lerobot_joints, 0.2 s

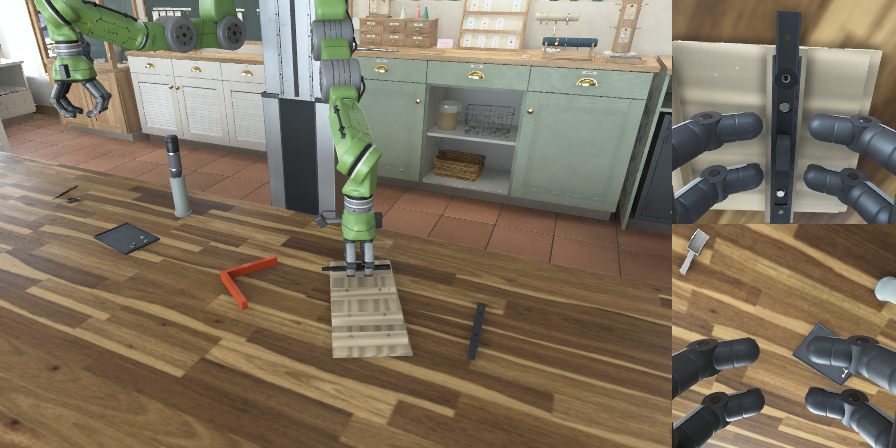R joints 14 -16 97 31 58 -145 -71, 492 -301 280, 0 0 -100, -43 91 0, 26, tips 18 -21 130, 18 21 131, -18 21 131, -18 -21 130. L joints 33 16 38 25 28 -93 24, 496 462 21, 0 -1 -100, -88 -48 1, 26, tips 18 21 131, 18 -20 130, -18 -21 131, -18 21 130. Torso joints 781. Base. Camera 1315 811 589, -80 -39 -46, -43 90 -1
{"right_j1.pos": 14.3, "right_j2.pos": -15.7, "right_j3.pos": 96.6, "right_j4.pos": 30.7, "right_j5.pos": 58.5, "right_j6.pos": -145.5, "right_j7.pos": -71.1, "right_grip.pos": 21, "right_thumb_x.pos": 18.4, "right_thumb_y.pos": -21.4, "right_thumb_z.pos": 130.2, "right_index_x.pos": 18.4, "right_index_y.pos": 21.1, "right_index_z.pos": 130.8, "right_middle_x.pos": -18.4, "right_middle_y.pos": 20.9, "right_middle_z.pos": 130.6, "right_ring_x.pos": -18.4, "right_ring_y.pos": -20.8, "right_ring_z.pos": 130.5, "left_j1.pos": 32.7, "left_j2.pos": 15.6, "left_j3.pos": 37.6, "left_j4.pos": 24.7, "left_j5.pos": 28.4, "left_j6.pos": -93.3, "left_j7.pos": 23.6, "left_grip.pos": 20, "left_thumb_x.pos": 18.4, "left_thumb_y.pos": 21.3, "left_thumb_z.pos": 130.6, "left_index_x.pos": 18.4, "left_index_y.pos": -20.4, "left_index_z.pos": 130.3, "left_middle_x.pos": -18.4, "left_middle_y.pos": -20.7, "left_middle_z.pos": 130.5, "left_ring_x.pos": -18.4, "left_ring_y.pos": 21.0, "left_ring_z.pos": 130.4, "t1.pos": 780.7, "forward.pos": 0.0, "left.pos": 0.0, "turn_left.pos": 0.0}

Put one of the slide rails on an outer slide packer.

{"right_j1.pos": 14.3, "right_j2.pos": -15.7, "right_j3.pos": 96.6, "right_j4.pos": 30.7, "right_j5.pos": 58.5, "right_j6.pos": -145.5, "right_j7.pos": -71.1, "right_grip.pos": 21, "right_thumb_x.pos": 18.4, "right_thumb_y.pos": -21.1, "right_thumb_z.pos": 130.2, "right_index_x.pos": 18.4, "right_index_y.pos": 21.2, "right_index_z.pos": 130.7, "right_middle_x.pos": -18.4, "right_middle_y.pos": 21.4, "right_middle_z.pos": 130.8, "right_ring_x.pos": -18.4, "right_ring_y.pos": -20.5, "right_ring_z.pos": 130.8, "left_j1.pos": 32.8, "left_j2.pos": 13.7, "left_j3.pos": 41.3, "left_j4.pos": 25.4, "left_j5.pos": 29.8, "left_j6.pos": -96.5, "left_j7.pos": 24.9, "left_grip.pos": 21, "left_thumb_x.pos": 18.4, "left_thumb_y.pos": 21.4, "left_thumb_z.pos": 130.8, "left_index_x.pos": 18.4, "left_index_y.pos": -20.7, "left_index_z.pos": 130.4, "left_middle_x.pos": -18.4, "left_middle_y.pos": -20.8, "left_middle_z.pos": 130.6, "left_ring_x.pos": -18.4, "left_ring_y.pos": 20.5, "left_ring_z.pos": 130.5, "t1.pos": 780.7, "forward.pos": -0.1, "left.pos": 0.0, "turn_left.pos": 0.0}
